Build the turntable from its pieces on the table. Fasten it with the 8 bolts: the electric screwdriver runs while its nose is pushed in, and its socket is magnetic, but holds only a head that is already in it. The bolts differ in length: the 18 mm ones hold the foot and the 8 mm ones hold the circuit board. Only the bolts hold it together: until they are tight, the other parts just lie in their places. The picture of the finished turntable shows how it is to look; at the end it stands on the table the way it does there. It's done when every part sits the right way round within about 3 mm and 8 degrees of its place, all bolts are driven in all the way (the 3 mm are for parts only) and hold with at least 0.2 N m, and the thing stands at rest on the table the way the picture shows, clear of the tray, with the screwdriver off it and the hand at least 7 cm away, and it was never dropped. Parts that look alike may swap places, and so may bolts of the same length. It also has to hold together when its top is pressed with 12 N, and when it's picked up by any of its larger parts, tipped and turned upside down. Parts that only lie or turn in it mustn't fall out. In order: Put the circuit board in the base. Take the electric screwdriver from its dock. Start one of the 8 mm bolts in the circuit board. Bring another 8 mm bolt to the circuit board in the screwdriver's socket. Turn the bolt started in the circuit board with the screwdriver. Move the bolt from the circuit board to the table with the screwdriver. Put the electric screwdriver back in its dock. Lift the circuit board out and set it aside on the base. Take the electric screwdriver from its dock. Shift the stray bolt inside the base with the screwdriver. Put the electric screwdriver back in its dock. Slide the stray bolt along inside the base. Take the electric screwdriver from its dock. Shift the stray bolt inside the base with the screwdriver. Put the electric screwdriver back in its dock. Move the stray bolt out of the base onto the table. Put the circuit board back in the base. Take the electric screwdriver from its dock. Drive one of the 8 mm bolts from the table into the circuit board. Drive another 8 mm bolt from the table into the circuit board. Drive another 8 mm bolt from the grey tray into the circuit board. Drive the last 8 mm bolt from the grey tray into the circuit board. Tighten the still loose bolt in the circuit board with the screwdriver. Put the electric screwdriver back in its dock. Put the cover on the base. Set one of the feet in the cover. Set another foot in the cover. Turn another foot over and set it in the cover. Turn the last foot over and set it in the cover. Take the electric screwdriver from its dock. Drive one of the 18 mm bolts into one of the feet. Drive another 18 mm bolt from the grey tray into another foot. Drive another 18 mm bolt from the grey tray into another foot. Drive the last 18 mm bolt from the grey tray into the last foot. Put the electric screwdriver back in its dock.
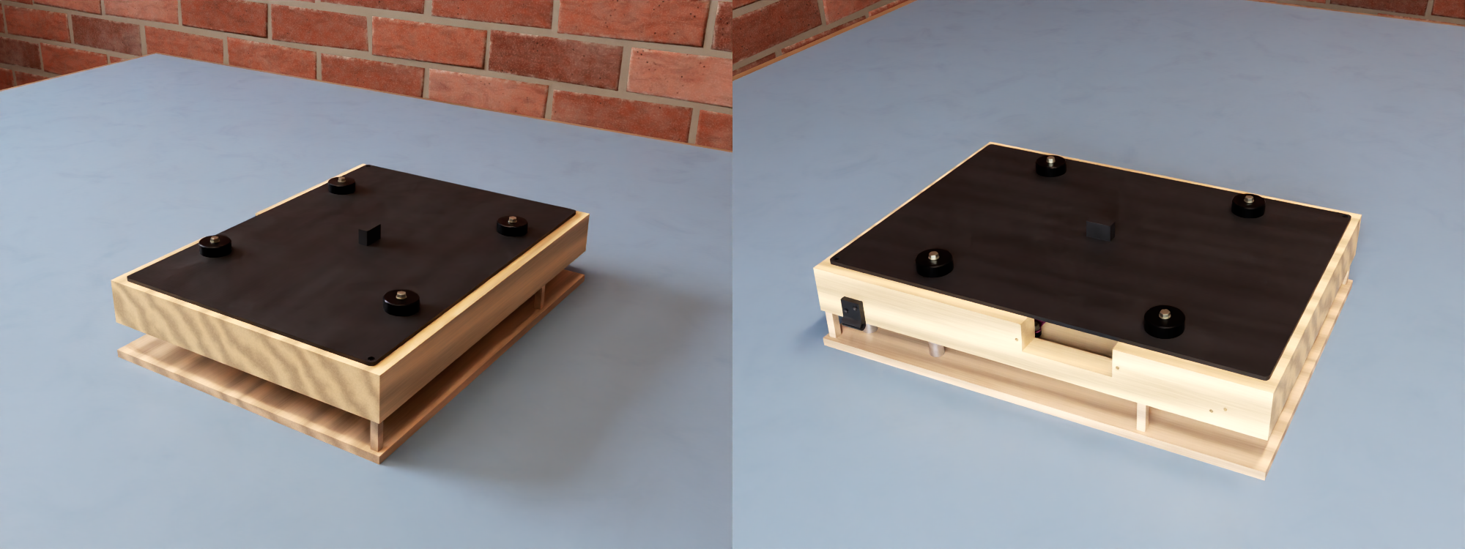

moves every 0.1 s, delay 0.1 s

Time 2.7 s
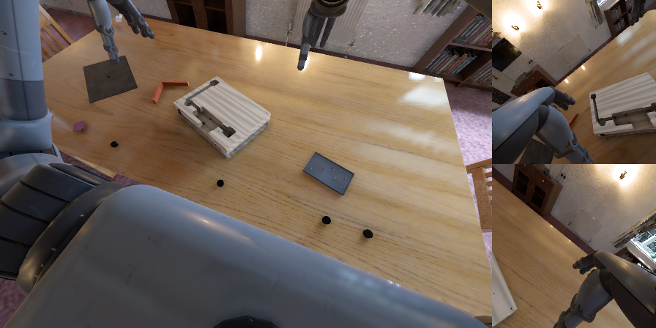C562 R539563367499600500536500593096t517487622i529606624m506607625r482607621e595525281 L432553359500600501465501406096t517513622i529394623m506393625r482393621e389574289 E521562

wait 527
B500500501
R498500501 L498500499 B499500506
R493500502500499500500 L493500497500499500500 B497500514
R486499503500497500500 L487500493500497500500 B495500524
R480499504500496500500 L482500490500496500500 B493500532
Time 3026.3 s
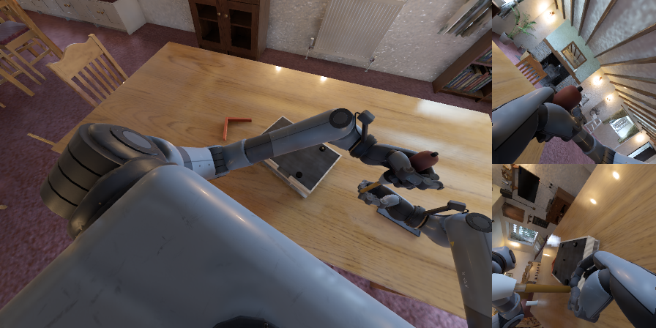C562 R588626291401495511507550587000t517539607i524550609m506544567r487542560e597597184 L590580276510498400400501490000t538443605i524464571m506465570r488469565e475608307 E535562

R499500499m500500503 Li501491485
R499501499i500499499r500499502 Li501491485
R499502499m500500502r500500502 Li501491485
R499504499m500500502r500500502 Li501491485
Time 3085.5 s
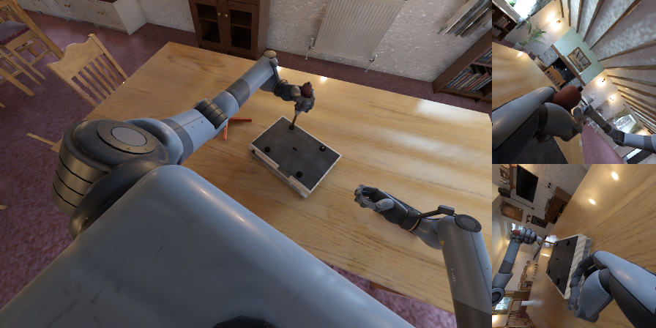C562 R590634291401496511508549587000t518539607i524550608m506544572r487541565e596599187 L552602356510501401401501490000t538442605i524463571m506465570r488468565e473588330 E535562

Li501491485m501492488r500490491
Li501491485m501492488r500490491
Li501491485m501492488r500490491
Li501491485m501492488r500490491
Li501491485m501492488r500490491
Li501491485m501492488r500490491
Li501491485m501492488r500490491
Li501491485m501492488r500490491
Li501491485m501492488r500490491
Li501491485m501492488r500490491
Li501491485m501492488r500490491
Li501491485m501492488r500490491
Li501491485m501492488r500490491
Li501491485m501492488r500490491
Li501491485m501492488r500490491
Li501491485m501492488r500490491
Li501491485m501492488r500490491
Li501491485m501492488r500490491
Li501491485m501492488r500490491
Li501491485m501492488r500490491
Li501491485m501492488r500490491
Li501491485m501492488r500490491
Li501491485m501492488r500490491
Li501491485m501492488r500490491
Li501491485m501492488r500490491
Li501491485m501492488r500490491
Li501491485m501492488r500490491
Li501491485m501492488r500490491
Li501491485m501492488r500490491
Li501491485m501492488r500490491
Li501491485m501492488r500490491
Li501491485m501492488r500490491
Li501491485m501492488r500490491
Li501491485m501492488r500490491
Li501491485m501492488r500490491
Li501491485m501492488r500490491
Li501491485m501492488r500490491
Li501491485m501492488r500490491
Li501491485m501492488r500490491
Ri500501500m500500501 Li501491485m501492488r500490491
Rt500498500i501504500r500500501 L500501500i501491485m501492488r500490491
Rt500495500i501509500m500500502r500500502 L500499501i501491485m501492488r500490491
Rt500494500i501509500m500500502 L499497501i501491485m501492488r500490491
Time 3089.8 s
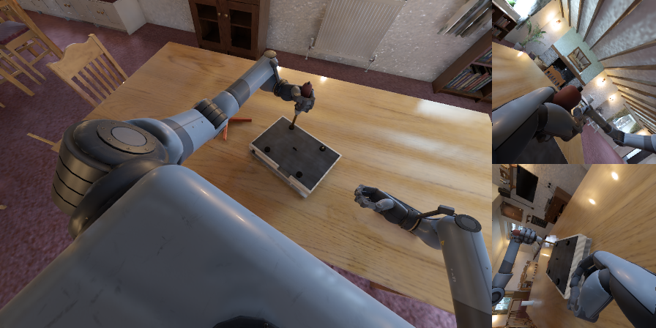C562 R590634291401496511508549587000t518538607i524552608m506544573r487541565e596599187 L552602356510501401401501490000t538442605i524463571m506465570r488468565e473588330 E535562

L499493501i501491485m501492488r500490491
Ri500503501 L500487500i501491485m501492488r500490491
R501500499500498499500 L501480496i501491485m501492488r500490491
R503500498500495498500 L501479492i501491485m501492488r500490491
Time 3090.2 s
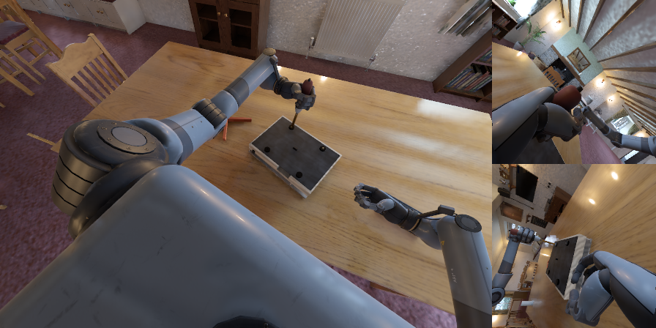C562 R590634290401496511508550586003t518533607i525560609m506544575r487541566e596599186 L552598356510499401401501490000t538442605i524463571m506465570r488468565e472588329 E535562

R506501500501490495500 L503481484i501491485m501492488r500490490
R511502501501483492500 L506486473i501491485m501492488r500490490
R515502501502477489500 L508490463i501491485m501492488r500490490
R517503499504473487500 L509494457i501491485m501492488r500490491
